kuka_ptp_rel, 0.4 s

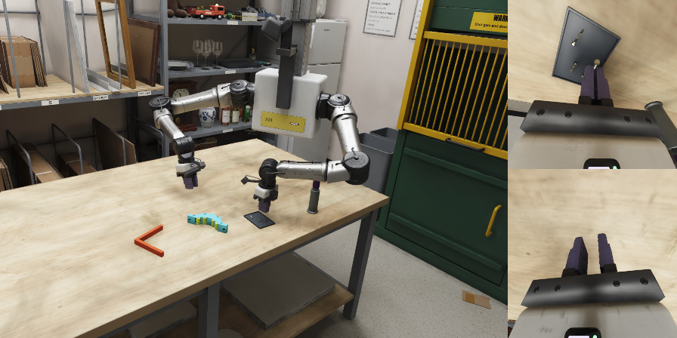R joints 61 64 -81 116 -103 65 -26, 437 -277 84, 7 26 -96, 97 -23 0, 20. L joints 67 26 -92 106 68 -81 -27, 431 50 52, -2 -5 -100, -95 31 1, 2. Torso joints 312. Base. Camera 1819 458 834, -87 -29 -39, -34 94 7

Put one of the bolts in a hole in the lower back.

R: PTP_REL {A1 -1.20, A2 -8.83, A3 1.10, A4 0.50, A5 0.14, A6 -4.78, A7 2.42}
L: PTP_REL {A1 -7.13, A2 7.70, A3 7.26, A4 2.70, A5 1.15, A6 13.81, A7 6.46}
L: GRIP(0.3)
SET_torso({t1 -2.4})
